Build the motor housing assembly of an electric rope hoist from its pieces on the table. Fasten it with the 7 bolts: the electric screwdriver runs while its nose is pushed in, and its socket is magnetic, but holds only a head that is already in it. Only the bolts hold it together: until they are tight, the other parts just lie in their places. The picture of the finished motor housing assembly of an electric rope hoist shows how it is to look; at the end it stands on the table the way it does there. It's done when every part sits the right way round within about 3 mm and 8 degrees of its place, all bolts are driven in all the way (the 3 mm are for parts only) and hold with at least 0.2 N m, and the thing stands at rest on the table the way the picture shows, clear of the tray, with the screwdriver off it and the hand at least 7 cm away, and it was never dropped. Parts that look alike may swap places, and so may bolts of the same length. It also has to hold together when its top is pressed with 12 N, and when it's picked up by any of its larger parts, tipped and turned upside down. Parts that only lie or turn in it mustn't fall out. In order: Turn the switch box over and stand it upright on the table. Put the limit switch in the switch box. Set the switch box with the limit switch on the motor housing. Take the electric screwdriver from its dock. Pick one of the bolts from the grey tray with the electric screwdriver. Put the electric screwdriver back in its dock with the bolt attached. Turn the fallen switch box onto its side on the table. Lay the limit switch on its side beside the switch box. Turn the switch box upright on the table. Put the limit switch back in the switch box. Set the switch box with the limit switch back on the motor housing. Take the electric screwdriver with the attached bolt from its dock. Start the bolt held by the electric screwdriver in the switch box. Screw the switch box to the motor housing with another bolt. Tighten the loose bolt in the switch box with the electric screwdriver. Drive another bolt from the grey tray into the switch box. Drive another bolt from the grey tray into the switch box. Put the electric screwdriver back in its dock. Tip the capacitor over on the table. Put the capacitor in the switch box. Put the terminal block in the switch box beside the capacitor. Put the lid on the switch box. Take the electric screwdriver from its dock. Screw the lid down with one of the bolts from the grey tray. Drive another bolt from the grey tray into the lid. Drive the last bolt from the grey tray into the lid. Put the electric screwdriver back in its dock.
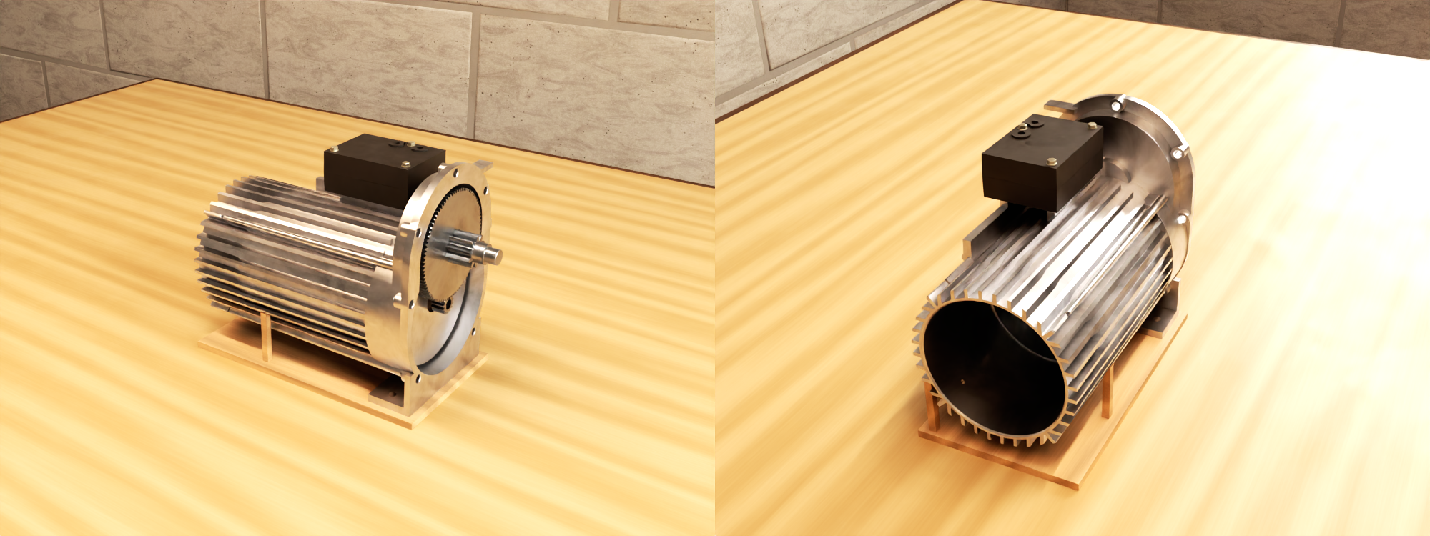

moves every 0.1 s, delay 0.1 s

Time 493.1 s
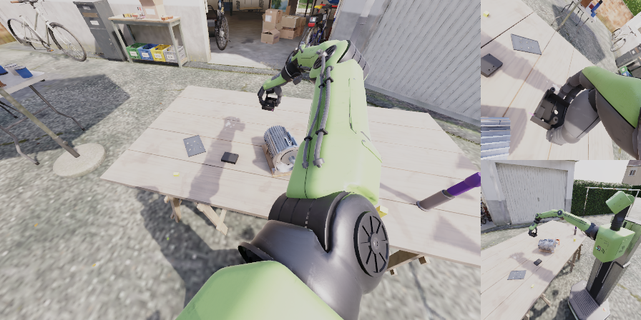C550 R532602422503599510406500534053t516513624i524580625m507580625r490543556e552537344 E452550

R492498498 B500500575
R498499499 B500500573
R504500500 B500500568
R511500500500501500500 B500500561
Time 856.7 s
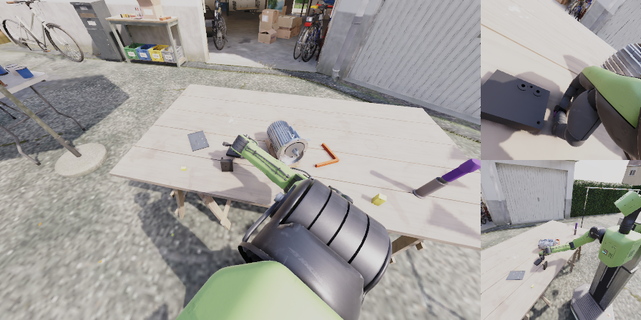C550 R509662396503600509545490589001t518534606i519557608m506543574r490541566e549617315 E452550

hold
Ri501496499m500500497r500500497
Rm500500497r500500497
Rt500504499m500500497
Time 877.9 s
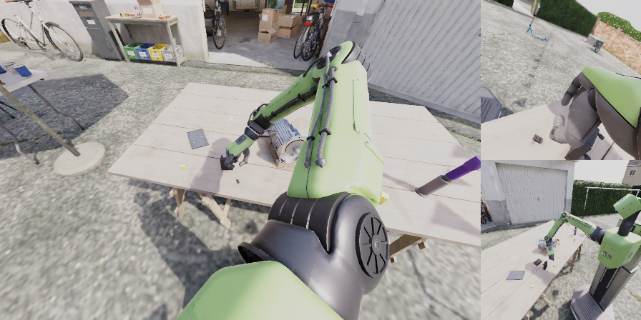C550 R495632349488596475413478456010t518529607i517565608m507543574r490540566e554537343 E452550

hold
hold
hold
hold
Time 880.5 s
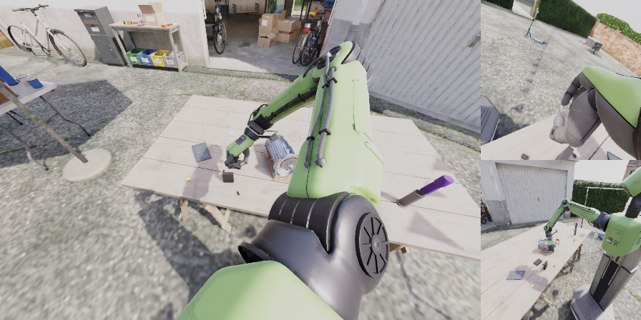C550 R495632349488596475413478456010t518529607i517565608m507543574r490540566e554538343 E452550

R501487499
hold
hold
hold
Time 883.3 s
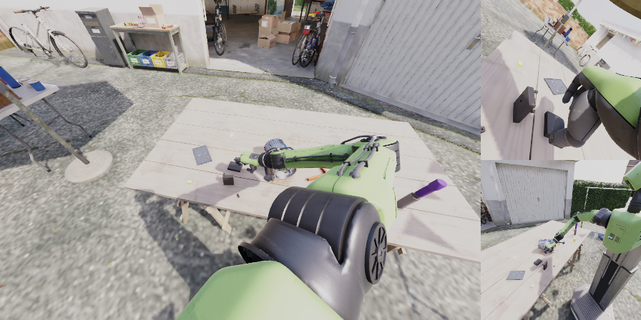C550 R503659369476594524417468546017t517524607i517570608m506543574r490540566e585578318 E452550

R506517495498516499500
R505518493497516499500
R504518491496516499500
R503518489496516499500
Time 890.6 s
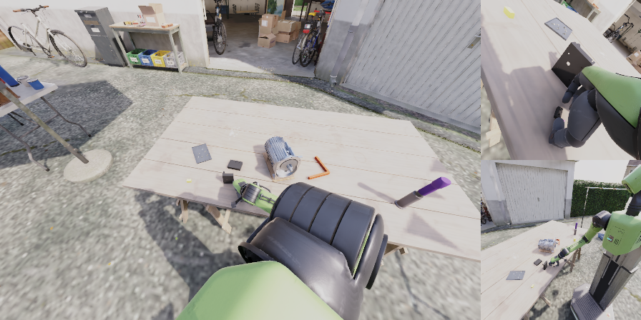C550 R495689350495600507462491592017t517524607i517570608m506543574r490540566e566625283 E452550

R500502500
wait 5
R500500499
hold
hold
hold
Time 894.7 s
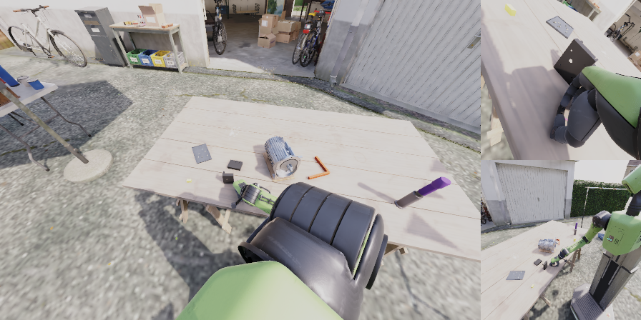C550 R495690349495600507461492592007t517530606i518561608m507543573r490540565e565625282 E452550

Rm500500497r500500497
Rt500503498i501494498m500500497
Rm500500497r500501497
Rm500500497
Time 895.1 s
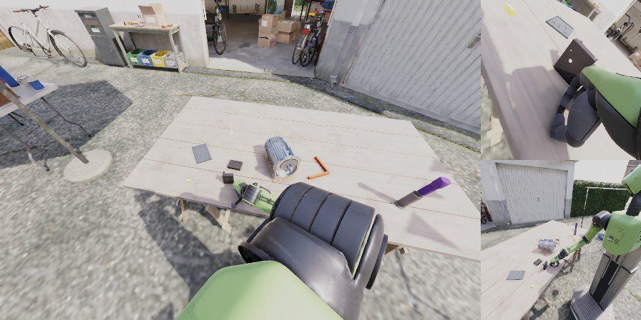C550 R495690350495600507461492592007t518531606i518561608m507544569r490540561e565625282 E452550

Rm500500497r500501497
R500499501m500500497
R500497501500501500500m500501498r500501498
R500492501m500501498
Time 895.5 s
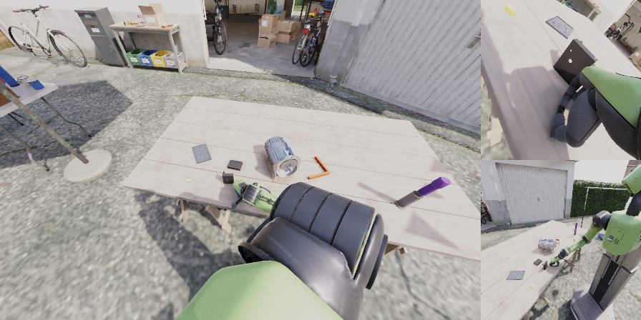C550 R495690350495600507461492592006t518531607i518561608m507544565r490542558e565625282 E452550

R500486500m500501499r500501499
R501480499501500500500
R501476499502500499500
R500481499i501495498m500500501
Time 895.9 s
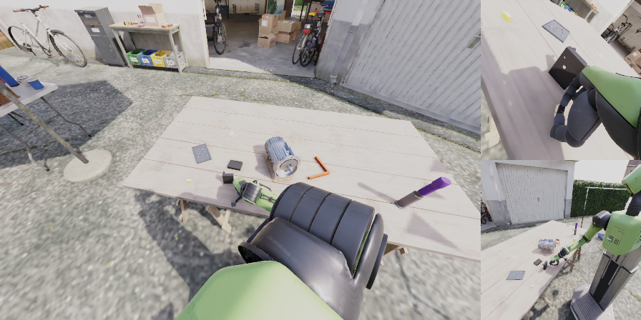C550 R496684350495600508462491592007t518531606i518561608m507545563r490543556e568623284 E452550

R499491499r500500501
Rt499502499
R500500500t499501499m500500501
hold
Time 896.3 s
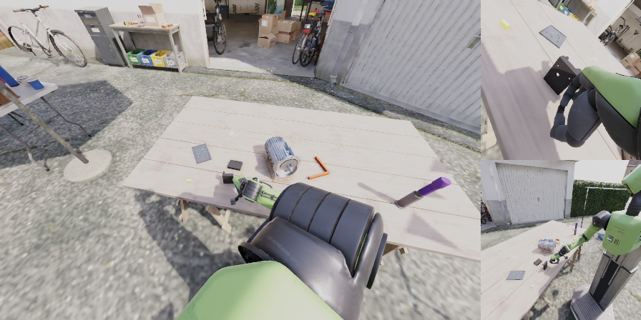C550 R496679349496599509462490592007t518531606i518561609m507545564r490543557e570621285 E452550

hold
Rr500499501
Rm500500501
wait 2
R500496500
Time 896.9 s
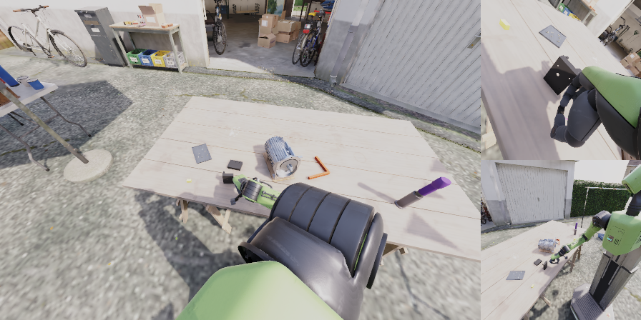C550 R496679350496599509462490592007t517531607i518561608m507545565r490542558e570621285 E452550

R500488500e500488500
R500482500e499480499
R500481500e498478499
R500485500
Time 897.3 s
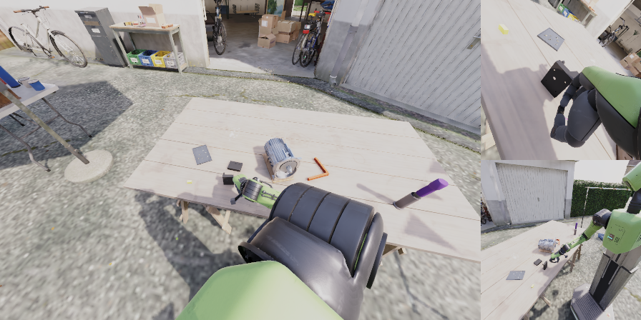C550 R496678349496599510462490592007t517531607i518561608m507545565r490542558e570621285 E452550

R499492500m500499501e500493500
R500498500r500500501
hold
hold
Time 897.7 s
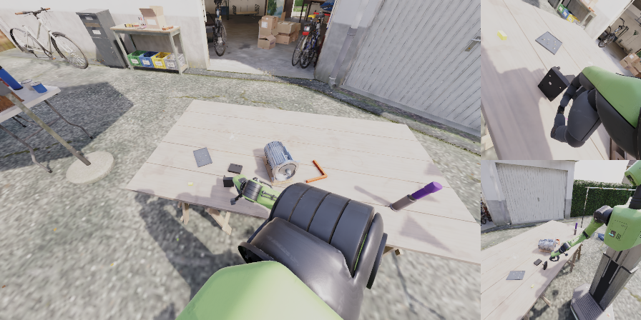C550 R496679349496599509462490592007t517531607i518561608m507544566r490542558e570621285 E452550

hold
Ri500496498
hold
R499501500501498500500
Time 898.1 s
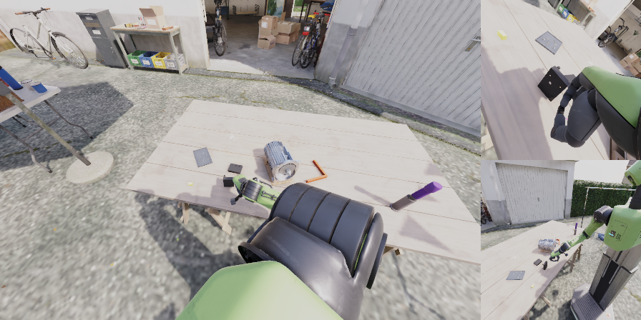C550 R496679349496599509462490592007t517531607i518561608m507544566r490542559e570621285 E452550

R498503499502495499500
R497504498503491497500t500502498
R496504497505487496500m500500499
R495505496506485496500
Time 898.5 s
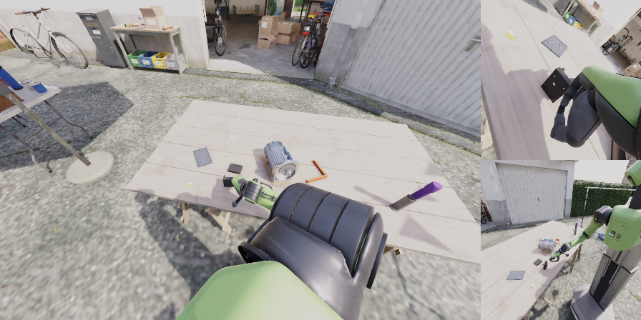C550 R495680349498599513453488587007t517531607i518561608m507544566r490542559e570622284 E452550

R494506496507485496500i501495498r500500499
R494506497507485496500
R494505496508485496500
R494505496508486497500
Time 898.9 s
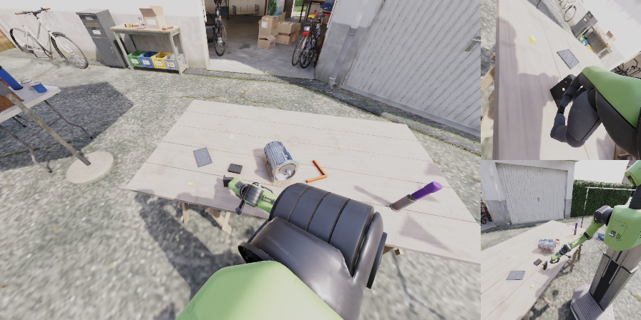C550 R493683348500597523433483572007t518531606i518561609m507544565r490542558e569623282 E452550

R495504497508486497500
R495504497509486496500
R494504496509486496500
R494504496510487496500
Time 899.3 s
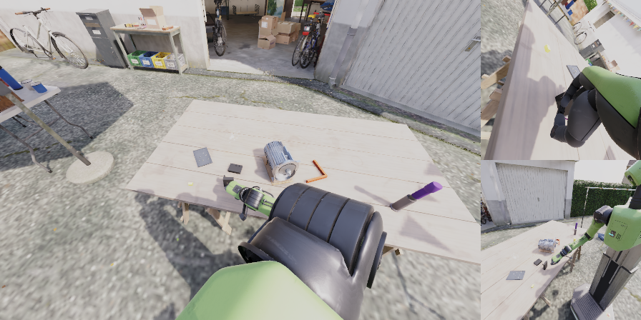C550 R490685347499593536418479554007t518531606i518561609m507544565r490542558e568624279 E452550

R495503497510487496500
R496502497510488497500
R496501497511488497500
R496501497512488496500
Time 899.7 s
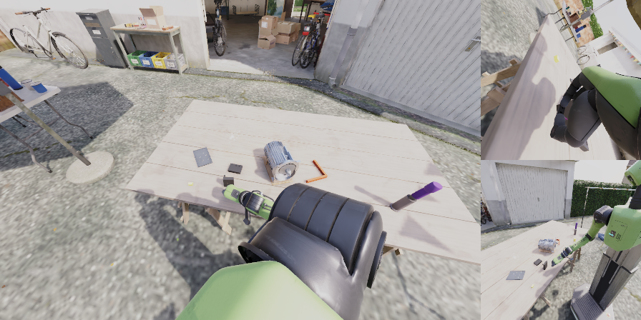C550 R488686346496587550409477533007t518531606i518561609m507544565r490542558e568625275 E452550

R496501496512488496500
R495500496512489497500
R495499496512489497500
R496499496513490496500
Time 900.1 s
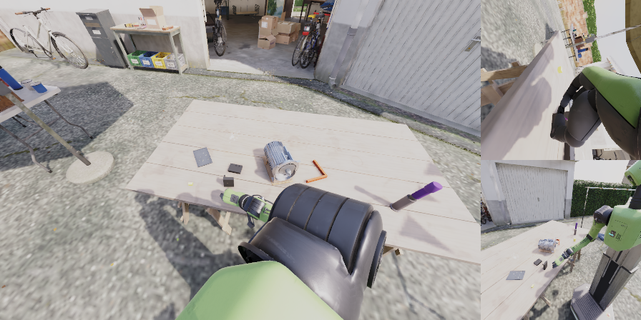C550 R486686345491576564403478512007t518531606i518561609m507544565r490542558e567625272 E452550

R497499496513490496500
R497499496514491497500
R496498495514491497500t500501499
R496497495514492496500
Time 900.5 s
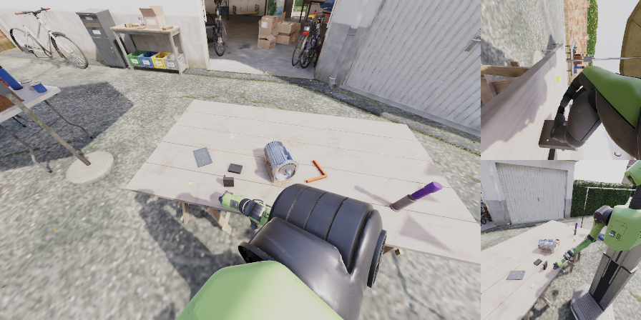C550 R485685344484562577402483493007t518531607i518561609m507544565r490542558e566626269 E452550

R497496495515492496500
R497495495515492497500
R497495495515493497500
R498496496514494497500r500500501
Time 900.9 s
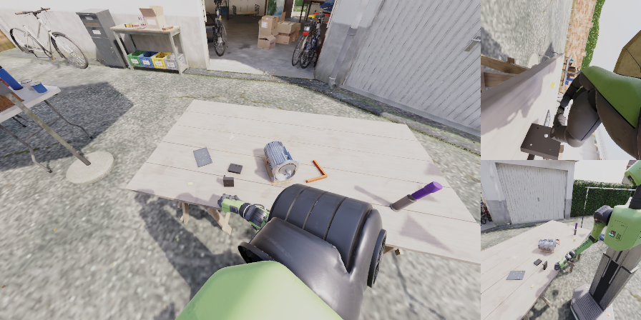C550 R483682343477544587403492479007t518531607i518561608m507544565r490542558e566627265 E452550

R499497496511496497500m500500501
R500498497507498498500i501496498
R500499499
hold
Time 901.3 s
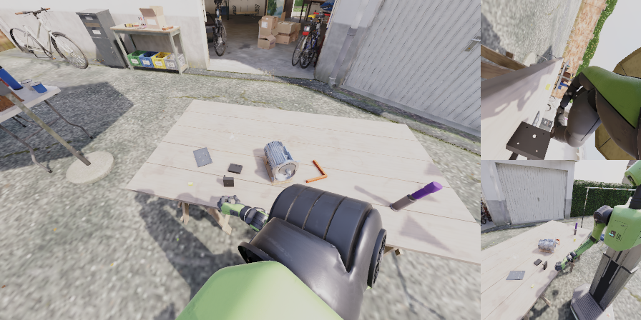C550 R482681342474532591404499473007t518531607i518561608m507544566r490542559e565627263 E452550

R500499500500500500500
hold
R500500500 B500500498
R502501501 B500500488
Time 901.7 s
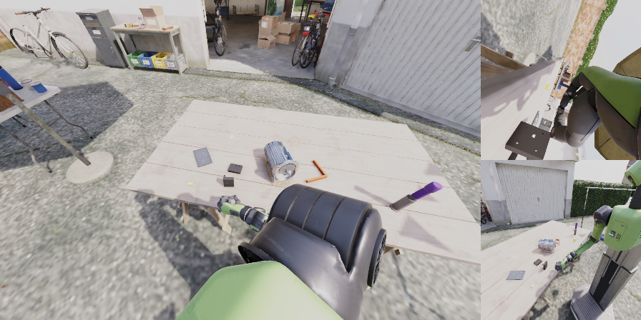C550 R482681342474532591404499473007t518531607i518561608m507544566r490542559e565627263 E452550

R507503503499500500500 B500500472
R513505504498499500500 B500500462
R513505504498499500500 B500500465
R503501501 B500500481
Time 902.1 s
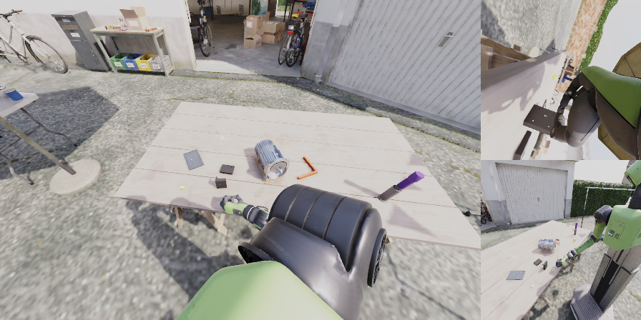C550 R486682343473534590404498472007t518531607i518561608m507544566r490542559e567626266 E452550

R491497497501501500500
R485495495502501500500
R489496497502501500500
R495498498
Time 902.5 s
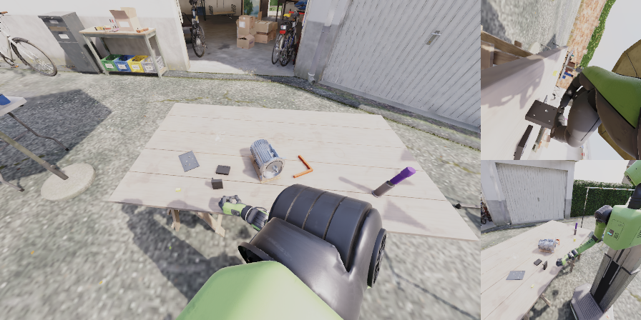C550 R483681342474532591404498473007t518531607i518561608m507544566r490542559e567626264 E452550

R499499499
hold
hold
hold
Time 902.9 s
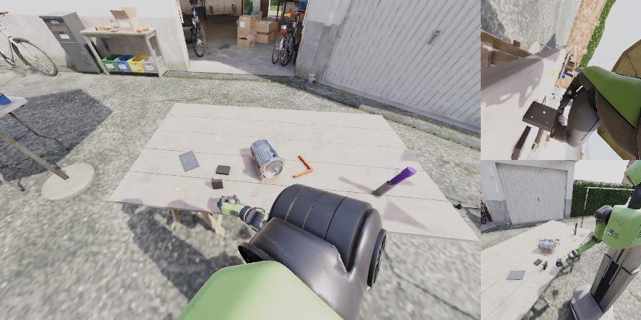C550 R482681342474532591404498473007t518531607i518561608m507544566r490542559e565627263 E452550

hold
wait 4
R500499501
hold
hold
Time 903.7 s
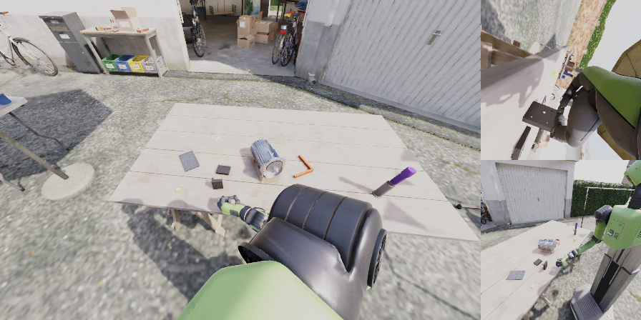C550 R482681342474532591404499473007t518531607i518561608m507544566r490542559e565627263 E452550

Ri500496498
hold
hold
R500505500e500504500
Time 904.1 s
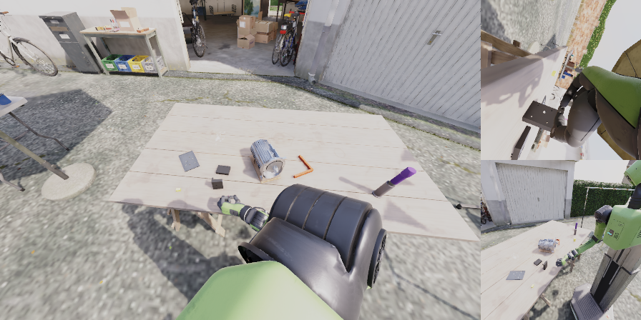C550 R482681342474532591404499473007t518530607i518561608m507544566r490542559e565627263 E452550

R500512500e500512500
R500520500e501520500
R500525500e501526500
R499526500e501528500
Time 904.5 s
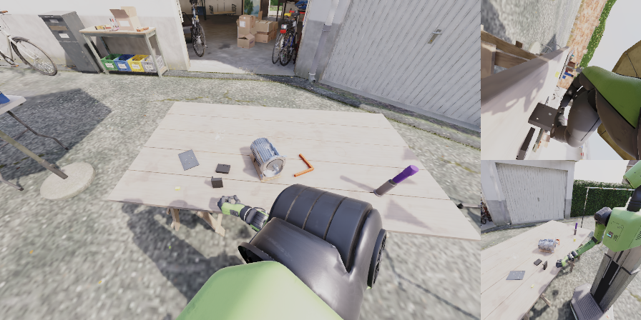C550 R483681342474532591404499473007t518530607i518561608m507544566r490542559e565627263 E452550

R499524499e502527500
R500518499e503522500
R500510500t499502498
hold
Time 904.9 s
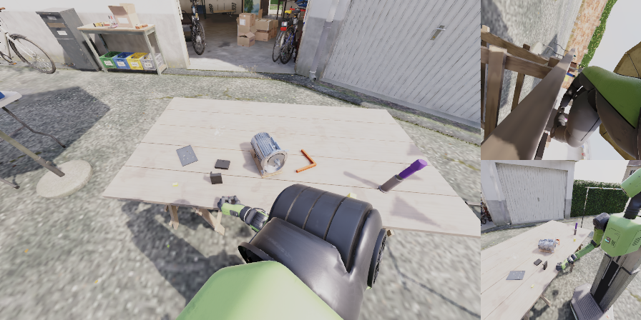C550 R482681342474532591404498473007t518530607i518561608m507544566r490542559e565627263 E452550

R500500500
hold
Rm500500499r500500499
Ri501495498
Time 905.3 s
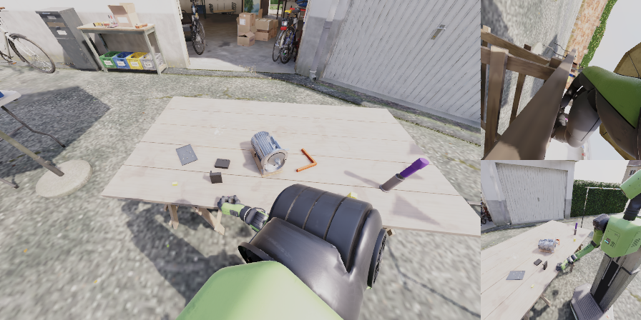C550 R482681342474532591404499473007t517531606i518561608m507544566r490542559e565627263 E452550

Ri501496499
Rt500501500i500499500
Rt500499500i500501500m500500501r500500501
Rt500497500i500502499
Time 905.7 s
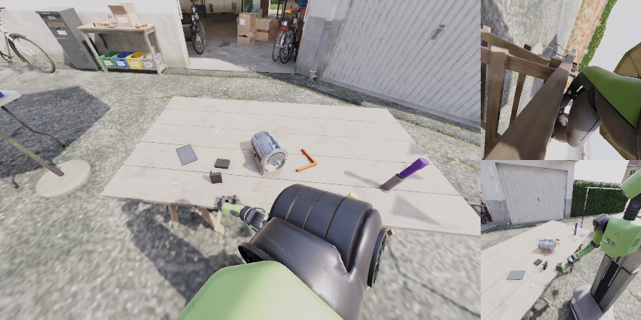C550 R482682342474532591404498473007t517531607i518561609m507544565r490542558e565627263 E452550

Rt500496500i500504499
Rt500494500i499508499m500500503r500499503
Rt500496500m500500505r500499505
Rm500500506r500499505
